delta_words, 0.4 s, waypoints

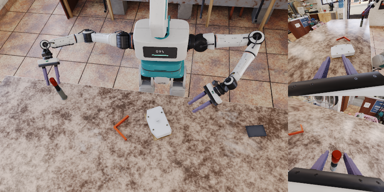R -715 1211 907, 9 70 -71, -99 1 -12, 62. L 207 1211 679, -80 53 -27, -32 0 95, 49. Base. Camera 2176, -6 84 54, 100 7 0

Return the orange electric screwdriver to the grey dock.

R left 2 up 19 away 21 L right 0 tipaway 0 B500500500
